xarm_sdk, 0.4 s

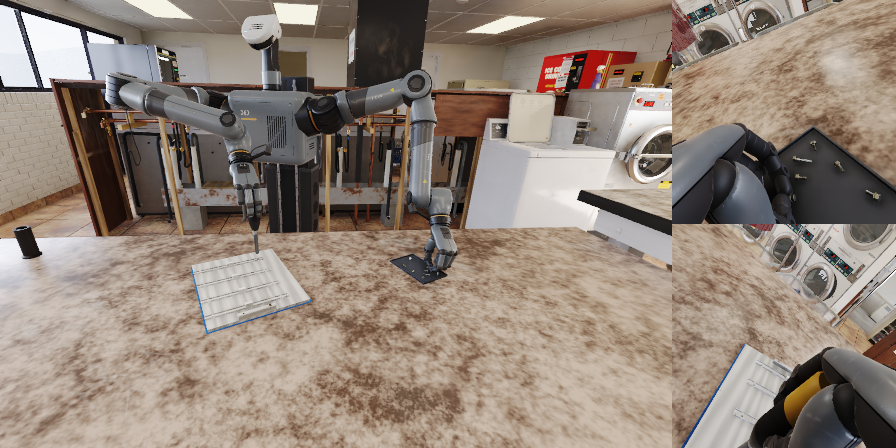R 391 85 933, 2 4 -100, 82 57 4, 27, tips 17 27 123, 26 70 124, 6 70 124, -14 42 56. L 279 606 761, 10 -23 -97, -83 -55 5, 0, tips 18 -39 107, 24 -51 109, 6 -44 70, -13 -41 62. Base. Camera 1150 526 1245, -90 -23 -38, -26 97 2
right.set_servo_cartesian([391.1, 84.9, 933.2, 177.9, -1.2, 124.9])
right.set_gripper_position(237)
right.move_thumb(17.0, 26.8, 122.9)
right.move_index(25.7, 70.2, 124.2)
right.move_middle(5.6, 70.0, 123.6)
right.move_ring(-13.5, 42.4, 56.4)
left.set_servo_cartesian([278.8, 606.1, 761.0, 177.3, -14.2, -55.9])
left.set_gripper_position(0)
left.move_thumb(17.6, -38.7, 106.8)
left.move_index(24.3, -51.1, 108.7)
left.move_middle(5.6, -43.7, 70.2)
left.move_ring(-13.3, -41.4, 62.1)
base.move(0.0, 0.0, 0.0)

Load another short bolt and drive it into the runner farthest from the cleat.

right.set_servo_cartesian([391.0, 85.2, 934.3, 177.9, -1.1, 124.9])
right.set_gripper_position(100)
right.move_thumb(20.8, 60.8, 109.0)
right.move_index(25.6, 54.2, 119.7)
right.move_middle(4.6, 53.0, 116.6)
right.move_ring(-13.4, 42.5, 56.3)
left.set_servo_cartesian([278.4, 606.1, 759.9, 177.2, -14.2, -55.9])
left.move_thumb(17.7, -39.0, 107.1)
left.move_index(24.7, -50.4, 108.8)
left.move_middle(5.6, -43.7, 70.8)
left.move_ring(-13.2, -41.4, 61.9)
